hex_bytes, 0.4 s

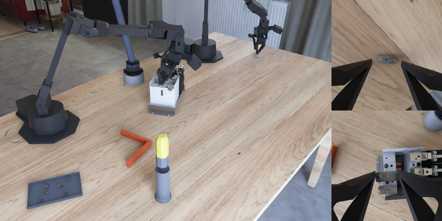R -16 526 1036, -28 95 13, 24 -6 97, 39. L 499 623 1586, 2 99 11, 4 -11 99, 53. Camera 664, 0 54 84, 100 1 0

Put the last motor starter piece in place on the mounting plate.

7E58078427FC8147FB8F37F680B84B8027FF7FB3D2
